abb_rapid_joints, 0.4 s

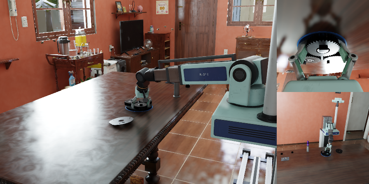R joints 18 80 61 72 -13 -61 37, 664 -248 26, 25 -30 -92, 77 64 1, 83. Torso joints 605. Base. Camera -28 1194 578, 42 -86 -28, -90 -43 -2
MoveAbsJ [18.2,80.4,61.0,71.9,-12.9,-61.3,36.6], vmax, fine, tool0;
g_MoveTo 83.5;
Set_torso [605.0];
Set_base [0.0,0.0,0.0];

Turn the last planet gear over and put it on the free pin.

MoveAbsJ [18.3,80.3,61.6,72.5,-12.4,-61.5,36.4], vmax, fine, tool0;
g_MoveTo 96.0;
